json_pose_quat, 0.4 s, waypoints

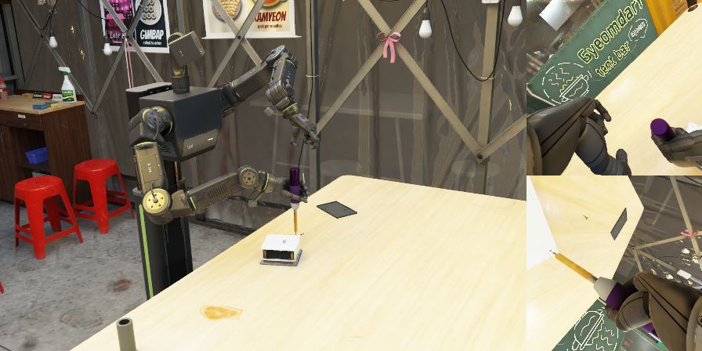R 596 -60 193, 93 4 -35, -10 98 -14, 0, tips 13 38 101, 18 42 104, 5 38 101, -10 40 102, -23 39 90. L 570 -5 344, 0 0 -100, -100 2 0, 31, tips 13 -10 91, 13 -69 91, 5 -37 63, -8 -34 56, -18 -33 50. Base. Camera 1445 -1531 837, -54 78 -31, 83 55 -5
{"right": {"position": [0.596, -0.060, 0.193], "rotation": [0.568, -0.082, 0.819, -0.030], "gripper": 0.000, "thumb": [0.013, 0.038, 0.101], "index": [0.018, 0.042, 0.104], "middle": [0.005, 0.038, 0.101], "ring": [-0.010, 0.040, 0.102], "little": [-0.023, 0.039, 0.090]}, "left": {"position": [0.570, -0.005, 0.344], "rotation": [0.001, -0.701, 0.713, -0.002], "gripper": 0.031, "thumb": [0.013, -0.010, 0.091], "index": [0.013, -0.069, 0.091], "middle": [0.005, -0.037, 0.063], "ring": [-0.008, -0.034, 0.056], "little": [-0.018, -0.033, 0.050]}, "base": [0.000, 0.000, 0.000]}

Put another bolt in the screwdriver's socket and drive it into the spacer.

{"right": {"position": [0.596, -0.060, 0.191], "rotation": [0.566, -0.082, 0.819, -0.030], "thumb": [0.015, 0.062, 0.088], "index": [0.016, 0.019, 0.091], "middle": [0.004, 0.035, 0.100], "little": [-0.023, 0.037, 0.090]}, "left": {"thumb": [0.013, -0.009, 0.091], "middle": [0.005, -0.037, 0.062], "ring": [-0.008, -0.034, 0.055]}}
